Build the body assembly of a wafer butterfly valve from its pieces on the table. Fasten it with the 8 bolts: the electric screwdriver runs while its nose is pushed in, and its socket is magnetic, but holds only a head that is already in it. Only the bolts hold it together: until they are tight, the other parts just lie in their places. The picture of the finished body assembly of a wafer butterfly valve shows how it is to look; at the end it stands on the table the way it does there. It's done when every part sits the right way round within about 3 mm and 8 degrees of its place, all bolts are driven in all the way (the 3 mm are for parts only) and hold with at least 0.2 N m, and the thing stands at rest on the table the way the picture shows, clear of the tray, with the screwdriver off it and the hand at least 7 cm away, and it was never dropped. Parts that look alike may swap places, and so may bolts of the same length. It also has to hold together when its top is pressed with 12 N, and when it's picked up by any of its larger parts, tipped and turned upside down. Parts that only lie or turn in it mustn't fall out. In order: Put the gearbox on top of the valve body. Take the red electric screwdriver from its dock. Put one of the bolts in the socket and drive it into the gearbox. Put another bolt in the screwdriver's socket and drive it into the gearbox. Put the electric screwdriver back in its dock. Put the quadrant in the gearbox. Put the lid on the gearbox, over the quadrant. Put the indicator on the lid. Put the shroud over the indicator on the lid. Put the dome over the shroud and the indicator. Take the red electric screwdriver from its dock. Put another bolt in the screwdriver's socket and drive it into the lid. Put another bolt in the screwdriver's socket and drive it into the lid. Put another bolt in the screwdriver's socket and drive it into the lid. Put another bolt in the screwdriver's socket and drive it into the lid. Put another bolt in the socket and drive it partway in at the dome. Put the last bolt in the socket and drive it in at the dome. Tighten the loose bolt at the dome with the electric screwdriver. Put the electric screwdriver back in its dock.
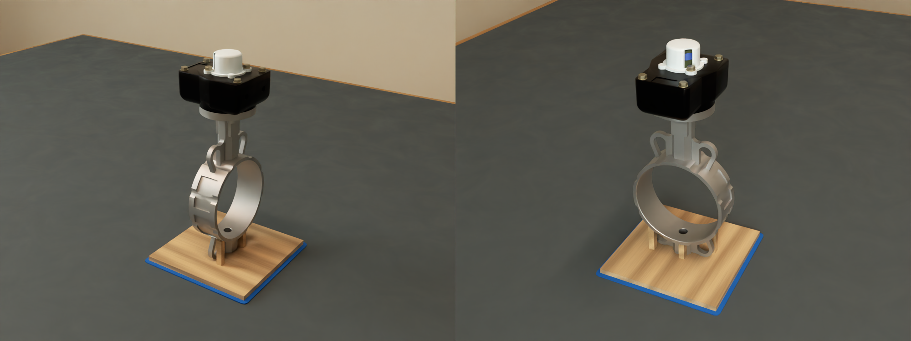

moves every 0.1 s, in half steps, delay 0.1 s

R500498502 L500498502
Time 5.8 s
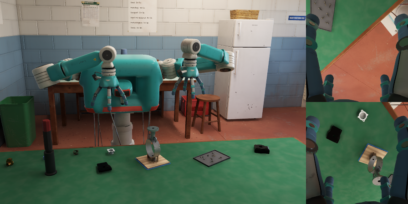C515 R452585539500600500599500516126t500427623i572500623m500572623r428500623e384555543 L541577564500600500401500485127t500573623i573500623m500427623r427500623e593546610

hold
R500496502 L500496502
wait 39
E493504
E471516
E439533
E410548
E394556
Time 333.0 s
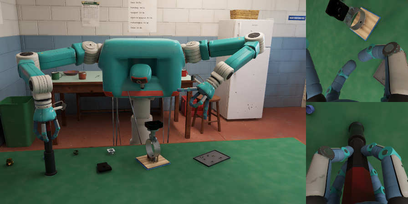C515 R396610502503600500516500401021t500484623i517500623m500518623r483500623e356545563 L543588544433571479476506597010t500511611i596500608m500489611r410500614e626521602

Rt499521487i471504481m497468479r530504480
Rt499521487i471504481m497468479r530504480
Rt499521487i471504481m497468479r530504480
Rt499521487i471504481m497468479r530504480
Rt499521487i471504481m497468479r530504480
Rt499521487i471504481m497468479r530504480
Rt499521487i471504481m497468479r530504480
Rt499521487i471504481m497468479r530504480
Rt499521487i471504481m497468479r530504480
Rt499521487i471504481m497468479r530504480
Rt499521487i471504481m497468479r530504480
Rt499521487i471504481m497468479r530504480
Rt499521487i471504481m497468479r530504480
Rt499521487i471504481m497468479r530504480
Rt499521487i471504481m497468479r530504480
Rt499521487i471504481m497468479r530504480
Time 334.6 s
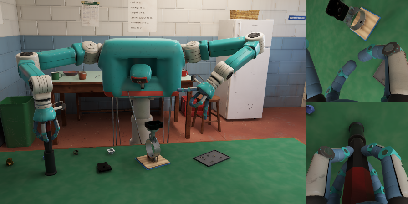C515 R396610502503600500516500401021t500484623i517500623m500518623r483500623e356545563 L543588544433571479476506597010t500511611i596500608m500489611r410500614e626521602

Rt499521487i471504481m497468479r530504480
Rt499521487i471504481m497468479r530504480
Rt499521487i471504481m497468479r530504480
Rt499521487i471504481m497468479r530504480
Rt499521487i471504481m497468479r530504480
Rt499521487i471504481m497468479r530504480
Rt499521487i471504481m497469479r530504480
Rt499521487i471504481m497469479r530504480
Rt499521487i471504481m497468479r530504480
Rt499521487i471504481m497468478r530504480
Rt499521487i471504481m497468479r530504480
Rt499521487i471504481m497469479r530504480
Rt499521487i471504481m497469479r530504480
Rt499521487i471504481m497468479r530504480
R500498502t500513493i481502490m498479489r519502490
Rt500502499i496501499m500496499r504501499
Rt500499500i501500500m500501500r499500500
Rt500498500i502500500m500502500r498500500
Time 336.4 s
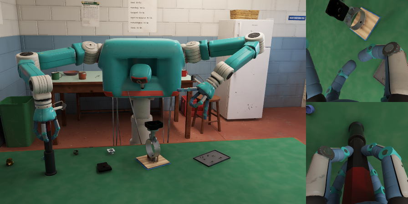C515 R396610502503600500516500401023t500483623i518500623m500519624r482500623e356545563 L543588544433571479476506597010t500511611i596500608m500489611r410500614e626521602

Rt500497500i503500500m500503500r497500500
Rt500494500i506500500m500506500r494500500
Rt500485500i515500500m500515500r484500500
Rt500485500i515500500
Rr489500500
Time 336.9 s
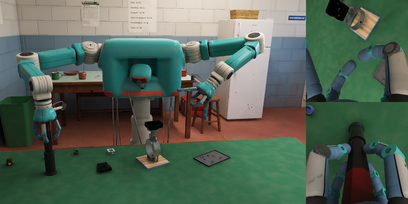C515 R396610502503600500516500401036t500476623i524500623m500525624r475500623e356545563 L543588544433571479476506597010t500511611i596500608m500489611r410500614e626521602

hold
hold
hold
hold
hold
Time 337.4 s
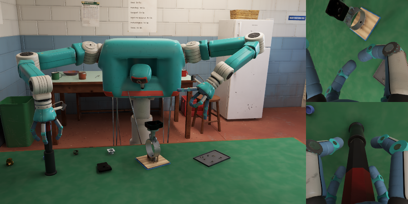C515 R396610502503600500516500401058t500464623i536500624m500536624r464500623e356545563 L543588544433571479476506597010t500511611i596500608m500489611r410500614e626521602

hold
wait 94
R500490502
R498470502
R498448502
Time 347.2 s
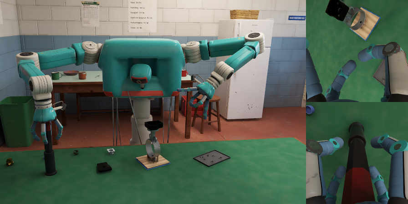C515 R396609502503600501516500401058t500464623i536500624m500536624r464500623e356544563 L543588544433571479476506597010t500511611i596500608m500489611r410500614e626521602

R499426504
R499414504e494456503
R500412502
R502420502
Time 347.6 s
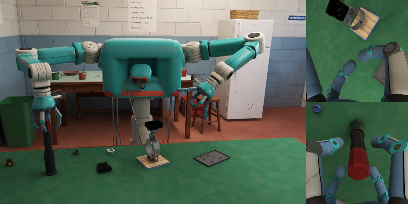C515 R395596502503600500516500401058t500464623i536500624m500536624r464500623e355538564 L543588544433571479476506597010t500511611i596500608m500489611r410500614e626521602

R502436500
R500456498
R500476500
hold
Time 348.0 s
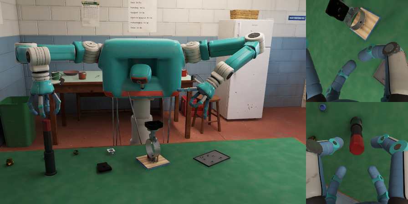C515 R396582502503600500516500401058t500464623i536500624m500536624r464500623e355532563 L543588544433571479476506597010t500511611i596500608m500489611r410500614e626521602

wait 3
Rt500499500i501500500m500501500r499500500
Rt500492502i512500502m500507501r490500501
Rt500480503i534500500m500520502r469500501
Rt500469501i546500493m500531501r454500494
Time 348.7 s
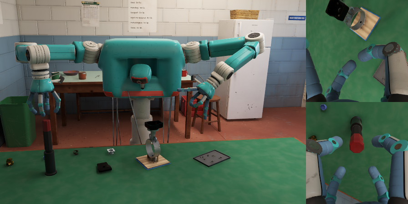C515 R396582502503600500516500401065t500461624i541500625m500539624r460500624e355532563 L543588544433571479476506597010t500511611i596500608m500489611r410500614e626521602

Rt500471498i548500484m500531498r455500489
Ri533500484m500521497r465500485
Rt500491498i515500491r482500490
Ri508500494r489500492
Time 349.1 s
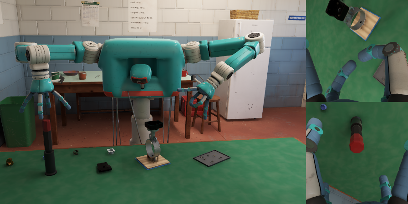C515 R396582502503600500516500401126t500429624i592500612m500571624r411500614e355532563 L543588544433571479476506597010t500511611i596500608m500489611r410500614e626521602

hold
hold
hold
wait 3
R489496504500504500500t500508500m500493500
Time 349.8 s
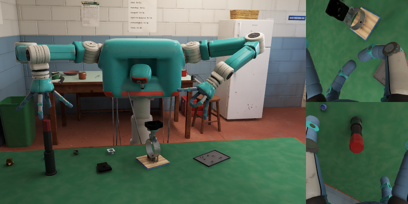C515 R396582502503600500516500401126t500427623i597500608m500573623r404500609e355532563 L543588544433571479476506597010t500511611i596500608m500489611r410500614e626521602

R466494514500510500500t500512500m500488500
R439492523500518500500m500488500
R415494527500526502500t500509499m500490499
R401498528500532502500t500507500m500489500
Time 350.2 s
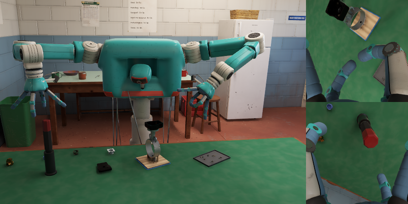C515 R387581505502600500507500400109t500438624i597500608m500561624r404500609e352531568 L543588544433571479476506597010t500511611i596500608m500489611r410500614e626521602

R400496530500532502500t500506500m500489500
R402498532500532502500t500505500m500488500
R402506534500532502500t500506500m500488500
R408526532500530500500t500507500m500488500
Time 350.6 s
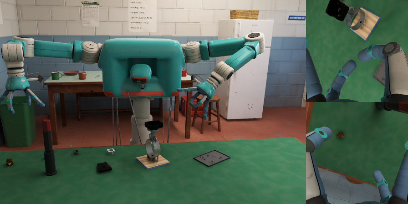C515 R365582511501600500482500402089t500446623i597500608m500548623r404500609e345528580 L543588544433571479476506597010t500511611i596500608m500489611r410500614e626521602

R420550528500526500500t500508500m500488500
R439570523500522502500t500508500m500488500
R458582516500516502500t500508500m500488500e495516507
R472592511500510502500t500508500m500488500
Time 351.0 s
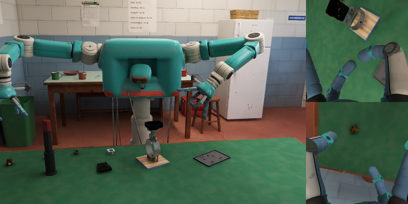C515 R350594517501600500465500406067t500455623i597500608m500535623r404500609e341527587 L543588544433571479476506597010t500511611i596500608m500489611r410500614e626522602

R477598510500508500500t500512500m500487500
R480600512500506500500t500512500m500487500
R481598509500506500500t500513500m500494500
R485584507t500513500m500494500
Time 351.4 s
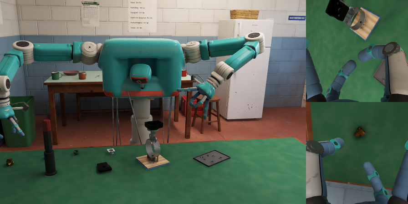C515 R345616519501600501459501409040t500468624i597500608m500521624r404500609e341535586 L543588544433571479476506597010t500511611i596500608m500489611r410500614e626521602

R491564504498502500500t500513500
R496538501t500503498i499500501m500492497
R500514500t500505497i497500503m500489495r503500502
Rt500503500i499500500m500501500r500500499
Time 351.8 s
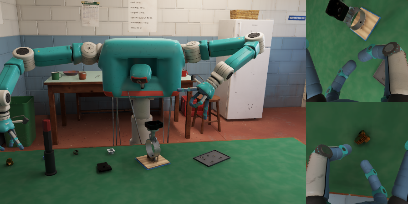C515 R343629519501600500458500409023t500479623i596500609m500516623r404500609e342543584 L543588544433571479476506597010t500511611i596500608m500489611r410500614e626521602

Ri501500499r499500499
Ri502500498
Rm500503501
hold
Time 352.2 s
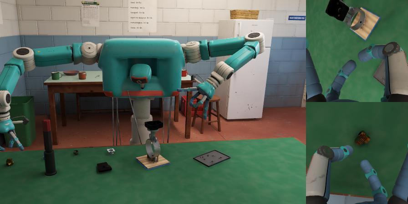C515 R343629519501600500458500409022t500483623i596500608m500518623r403500608e342543584 L543588544433571479476506597010t500511611i596500608m500489611r410500614e626521602

hold
hold
hold
hold
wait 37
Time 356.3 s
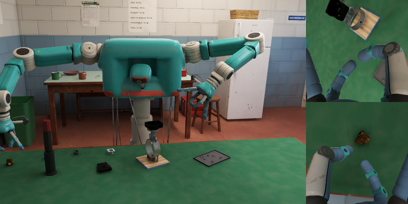C515 R343629519501600500458500409022t500483623i596500608m500518623r403500608e342543584 L543588544433571479476506597010t500511611i596500608m500489611r410500614e626521602

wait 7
Lt500506505m500494505
Lt500523513m500476513r494500495
Lt500544515m500457515
Lt500551508m500447508
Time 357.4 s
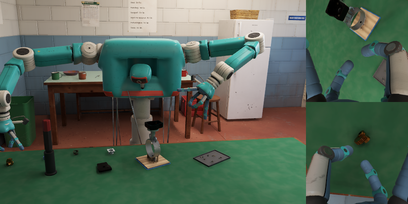C515 R343629519501600500458500409022t500483623i596500608m500518623r403500608e342543584 L543588544433571479476506597033t500523620i596500608m500478620r409500613e626521602

Lt500539500m500459500
Lt500523496m500474496r498500498
hold
hold
